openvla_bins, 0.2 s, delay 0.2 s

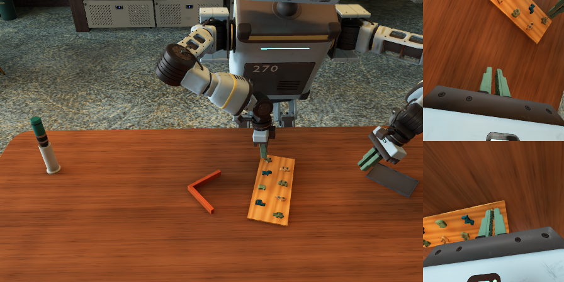R 190 44 1310, 15 79 59, 24 -61 75, 6. L 484 77 1153, -50 68 54, -17 -68 71, 10. Base. Camera 893, 0 -78 -63

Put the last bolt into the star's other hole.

128 129 129 128 128 128 0 128 128 128 128 128 128 23 128 128 128
